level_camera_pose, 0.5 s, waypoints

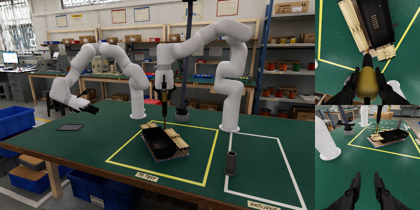R -415 395 1157, 90 42 -7, -8 0 -100, 30. L 34 282 1040, 1 100 -1, -100 1 4, 34. Camera 530, -1 30 95, 100 2 0
R396599539590542493492500400030 L508570510501600499400501504034

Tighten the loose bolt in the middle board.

L509571510500600499400500504000
